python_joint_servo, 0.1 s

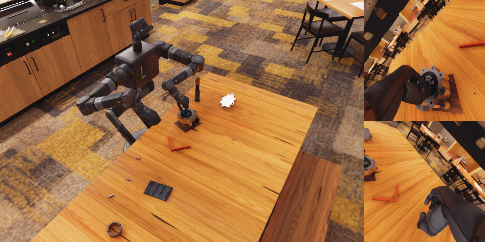R joints 69 85 -45 109 93 -74 4, 430 -405 303, 0 0 -100, 94 34 0, 11, tips 17 29 106, 18 66 108, 7 43 74, -10 40 66, -21 39 60. L joints 87 7 -98 110 46 -103 107, 408 -36 129, 3 11 -99, -99 -12 -4, 0, tips 15 -36 124, 16 -57 125, 6 -45 65, -10 -42 58, -21 -41 52. Torso joints 276. Base. Camera 1228 -1264 1383, -42 61 -67, 83 55 -2
right.servo_j([1.211, 1.484, -0.788, 1.900, 1.615, -1.292, 0.070])
right.gripper.move(0.011)
right.move_thumb(0.017, 0.029, 0.106)
right.move_index(0.018, 0.066, 0.108)
right.move_middle(0.007, 0.043, 0.074)
right.move_ring(-0.010, 0.040, 0.066)
right.move_little(-0.021, 0.039, 0.060)
left.servo_j([1.513, 0.120, -1.710, 1.922, 0.797, -1.799, 1.863])
left.gripper.move(0.000)
left.move_thumb(0.015, -0.036, 0.124)
left.move_index(0.016, -0.057, 0.125)
left.move_middle(0.006, -0.045, 0.065)
left.move_ring(-0.010, -0.042, 0.058)
left.move_little(-0.021, -0.041, 0.052)
torso.move(0.276)
base.move(0.000, 0.000, 0.000)

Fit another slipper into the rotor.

right.gripper.move(0.010)
right.move_ring(-0.010, 0.041, 0.065)
left.servo_j([1.526, 0.118, -1.691, 1.926, 0.815, -1.813, 1.855])
left.gripper.move(0.004)
left.move_thumb(0.015, -0.033, 0.124)
left.move_index(0.016, -0.060, 0.125)
left.move_ring(-0.010, -0.041, 0.058)
